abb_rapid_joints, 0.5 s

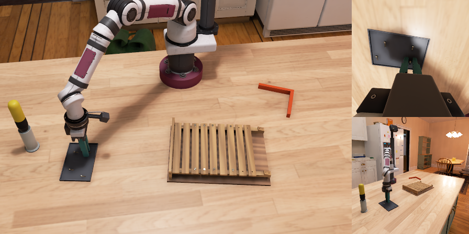R joints 46 59 73 -15 57 35, 348 -361 15, 0 0 -100, -100 10 0, 11. Camera 1131 -171 995, -67 9 -74, 13 99 0
MoveAbsJ [46.0,58.7,72.6,-15.2,56.9,34.7], vmax, fine, tool0;
g_MoveTo 11.1;

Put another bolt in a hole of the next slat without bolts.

g_MoveTo 3.7;
